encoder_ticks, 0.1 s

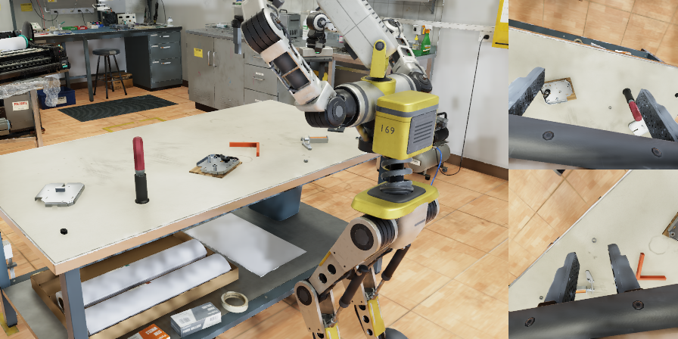R joints 126 32 -97 101 -57 97 -82, 381 -103 358, 0 -1 -100, 49 87 -1, 36. L joints -11 137 53 90 -38 114 -140, 310 258 516, 0 0 -100, 0 100 0, 110. Torso joints 377. Base. Camera -830 1281 730, 69 -62 -37, -67 -74 1
3484,2410,943,3196,1394,3146,1117,36,1918,3609,2649,3077,1618,3344,457,110,377,0,0,2048

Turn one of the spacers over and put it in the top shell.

3443,2438,899,3222,1340,3093,1206,36,1918,3609,2649,3077,1618,3344,457,110,377,0,0,2048
